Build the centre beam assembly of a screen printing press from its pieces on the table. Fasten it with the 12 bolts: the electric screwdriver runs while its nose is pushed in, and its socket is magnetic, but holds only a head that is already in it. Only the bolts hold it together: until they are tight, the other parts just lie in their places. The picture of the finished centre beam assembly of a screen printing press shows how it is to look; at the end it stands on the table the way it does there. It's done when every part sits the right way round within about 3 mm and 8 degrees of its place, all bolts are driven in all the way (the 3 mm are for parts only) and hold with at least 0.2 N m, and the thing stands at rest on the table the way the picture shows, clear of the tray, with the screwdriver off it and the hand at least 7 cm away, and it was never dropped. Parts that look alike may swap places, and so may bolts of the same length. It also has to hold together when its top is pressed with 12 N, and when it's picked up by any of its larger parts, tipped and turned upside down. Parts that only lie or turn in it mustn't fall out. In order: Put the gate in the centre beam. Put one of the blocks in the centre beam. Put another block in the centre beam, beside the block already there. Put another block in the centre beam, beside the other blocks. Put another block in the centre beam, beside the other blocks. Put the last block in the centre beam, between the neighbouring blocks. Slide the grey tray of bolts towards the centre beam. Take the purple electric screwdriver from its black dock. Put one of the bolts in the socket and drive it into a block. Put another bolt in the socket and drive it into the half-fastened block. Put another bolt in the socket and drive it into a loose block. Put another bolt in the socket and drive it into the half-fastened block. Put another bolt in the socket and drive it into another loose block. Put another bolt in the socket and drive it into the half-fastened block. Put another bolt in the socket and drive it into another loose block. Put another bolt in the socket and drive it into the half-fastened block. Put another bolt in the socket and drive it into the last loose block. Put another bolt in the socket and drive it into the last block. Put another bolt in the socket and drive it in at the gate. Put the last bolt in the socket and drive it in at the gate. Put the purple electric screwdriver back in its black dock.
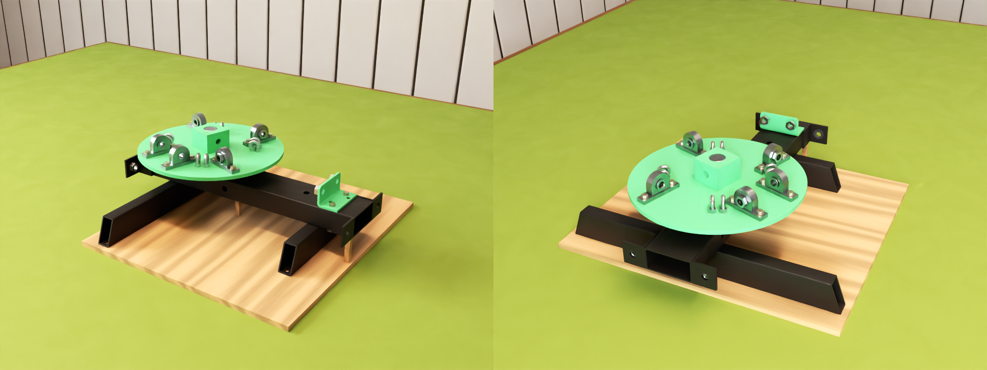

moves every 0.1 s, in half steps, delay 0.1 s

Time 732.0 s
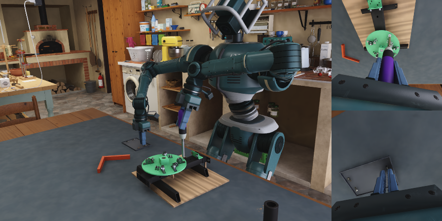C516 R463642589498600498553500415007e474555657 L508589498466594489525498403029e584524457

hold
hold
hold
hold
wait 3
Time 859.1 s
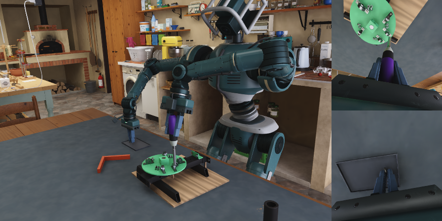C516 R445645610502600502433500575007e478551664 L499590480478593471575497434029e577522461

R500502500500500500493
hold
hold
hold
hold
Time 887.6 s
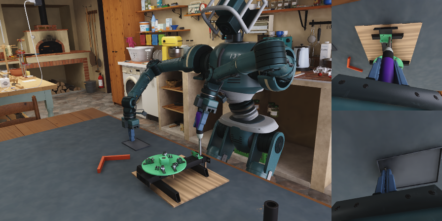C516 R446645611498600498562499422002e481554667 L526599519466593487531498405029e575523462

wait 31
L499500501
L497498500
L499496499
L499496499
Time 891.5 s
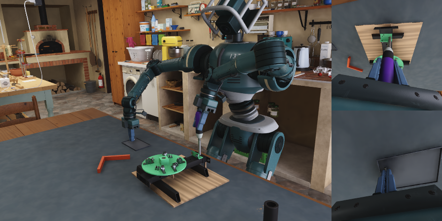C516 R446645611498600498562499422002e481554667 L526599519466593487531498405029e575522462

L501502501
L501504501
hold
L503506500
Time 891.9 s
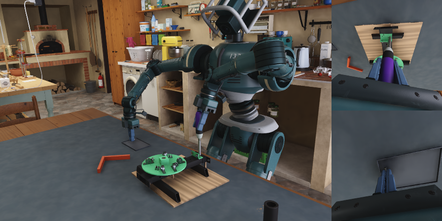C516 R446645611498600498562499422002e481554667 L526599519466593486531497405029e574523462

hold
L501506501
L500506500
hold
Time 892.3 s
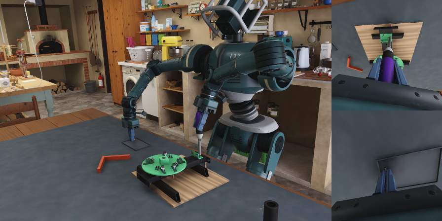C516 R446645611498600498562499422002e481554667 L526599519466593486531497405029e574523462

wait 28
L501504501
L503500500
L503498500
hold
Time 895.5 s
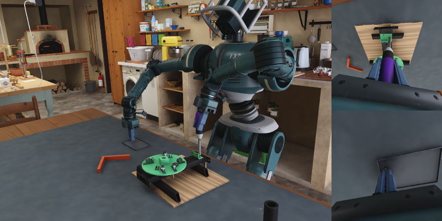C516 R446645611498600498562499422002e481554667 L526599519466593486531497405029e574523462

L500498500
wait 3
L500500500
L500502500
hold
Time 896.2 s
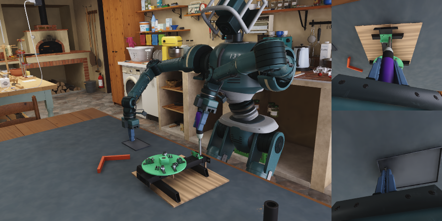C516 R446645611498600498562499422002e481554667 L526599519466593487531498405029e575523461

L500502500
L501504501
hold
hold
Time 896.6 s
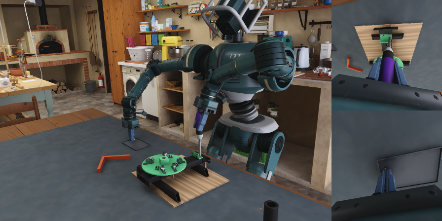C516 R446645611498600498562499422002e481554667 L526600519466593487531498405029e574523461

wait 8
L500500500
R501492499
R503480497500502500500 L500502500
R509462490496510496500 L500504500
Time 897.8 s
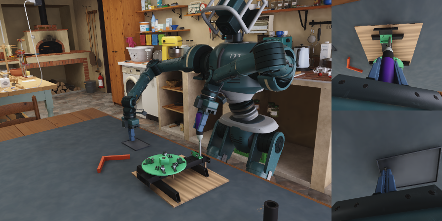C516 R446644610498600498562499422002e481553667 L526600519466593487531498405029e574523462

R517448478488518489500 L500508500
R531434463482528481500 L500510500
R542430449478538474500 L500512500
R552436437476544467500 L500514500
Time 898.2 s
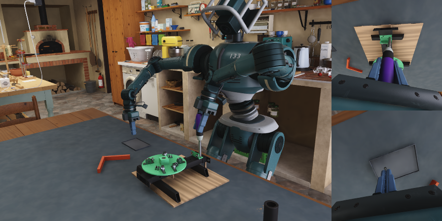C516 R451632605506599488548486414002e483550670 L526601519466593487531498405029e574524462

R555448428476544464500 L500516500
R560466419477544460500 L500518500
R565482411477544457500 L500520500
R567492409481542456500
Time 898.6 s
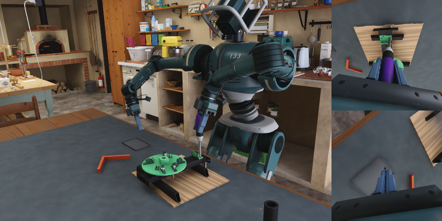C516 R462622589524591467512463408002e483548670 L526601519466593486531497405029e573525462

R568492408484540453500e482522478 L501520499
R567494409485538451500 Le497508500
R565492408486536450500
R565494411489532447500
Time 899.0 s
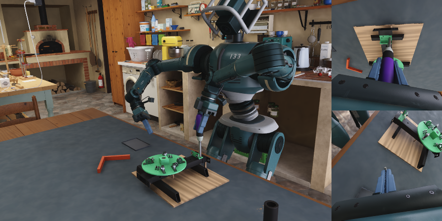C516 R476621571540575447471456415002e480553666 L526602519466593486531497405029e573524462

R565494411490530445500
R565494411492528444500
R567494412493526442500
R567502415495522441500
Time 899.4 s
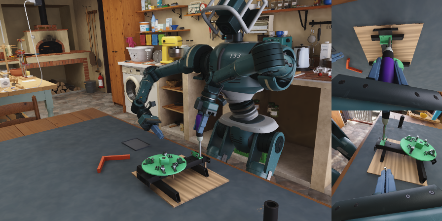C516 R489620552553552433439469427002e476562658 L526602519466593486531497405029e573524462

R566510419496518442500 L500518500
R552516434496514451500
R539516449497510462500
R520510469498506476500
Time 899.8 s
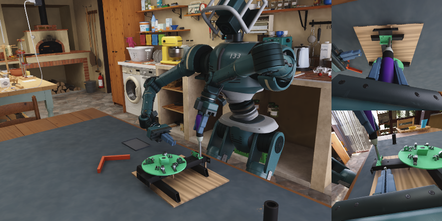C516 R501623537560527425423495436002e477577648 L526602519466593486531497405029e573524462

R508504485499502489500
hold
hold
hold
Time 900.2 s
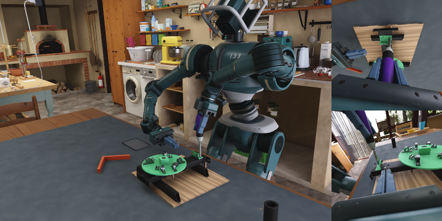C516 R504624534561522424422501437002e478582645 L526602519466593486531497405029e573524462

hold
hold
hold
hold
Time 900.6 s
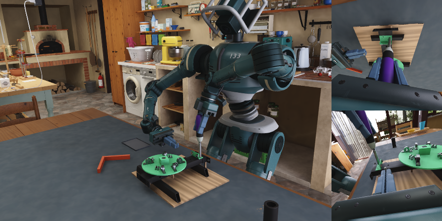C516 R504624534561522424422500437002e478582645 L526602519466593486531497405029e573524462

hold
hold
hold
hold
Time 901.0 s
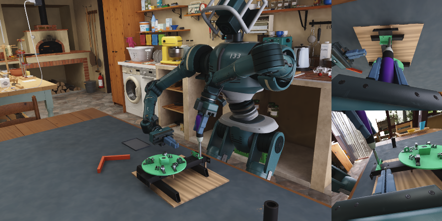C516 R503624534561522424422500437002e478582645 L526602519466593486531497405029e573525462

hold
L500514500500502500500
hold
hold
hold
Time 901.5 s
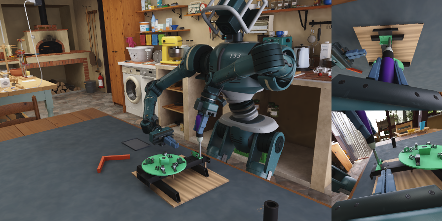C516 R503624534561522424422500437002e478582645 L526602519466593486531497405029e573525462

L501512499
L501508499
L501500499
L499490499
L500480500
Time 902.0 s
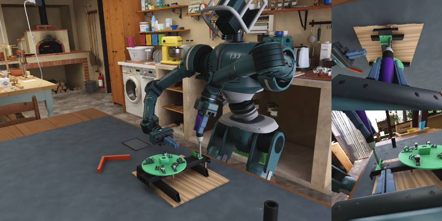C516 R503624534561522424422500437002e478582645 L526602519466593486531498405029e573524462

L500472500
L501470501
L500480500
L500488500
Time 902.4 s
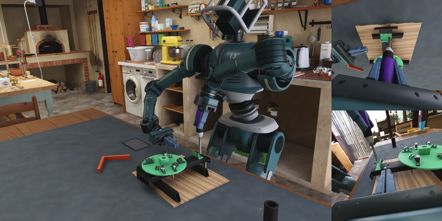C516 R503624534561522424422500437002e478582645 L526597519466593486531497405029e575521462

hold
hold
hold
hold
L500500500
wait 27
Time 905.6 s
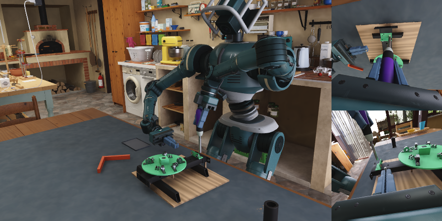C516 R503624534561522424422500437002e478582645 L526596519466593486531497405029e575521462

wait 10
L500494500
L500486500
L499472501500498500500
L496460502500496500500
L485454508500486500500
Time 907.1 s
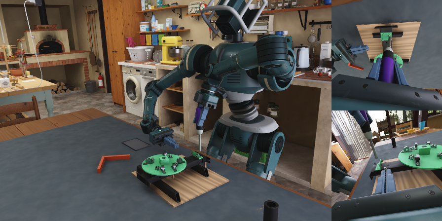C516 R503624534561522424422500437002e478582645 L526593519466593486531497405029e576519462

L471454517501474499500
L454460526501460499500e448466550
Re493496499 L439466531500446500500
R500500500 L432482536500440500500
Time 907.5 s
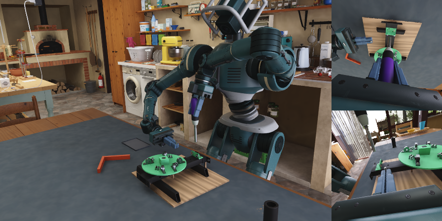C516 R503624534561522424422500437002e478582645 L521584522470593481548498412029e571513468

L431496540501440501500
L445508534501448501500
L459512524500460503500
L474516514499476501500
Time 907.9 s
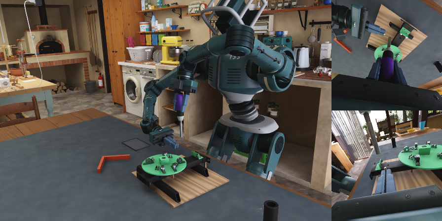C516 R503624534561522424422500437002e477581644 L507583530480594471579498439029e555512483

L486516506500488500500
hold
hold
L500498500
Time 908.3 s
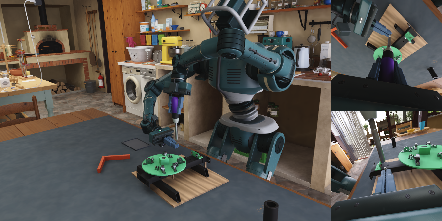C516 R503624534561522424422500437002e477581645 L504586532484594469586498449029e551513487

hold
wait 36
L501500501
L501506501
L501512501
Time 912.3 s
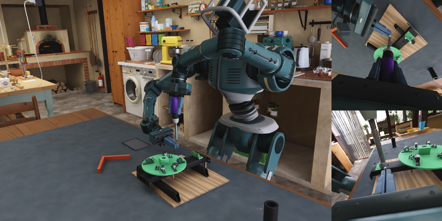C516 R503624534561522424422500437002e477581645 L504586532484594469586498449029e551513487

L500516500
L500516500
L500512500
hold
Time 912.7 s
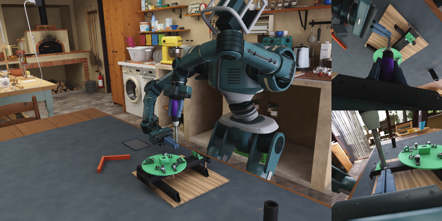C516 R503624534561522424422500437002e477581645 L504589532484594469586498449029e550515487

L500502503
hold
L501502501
hold
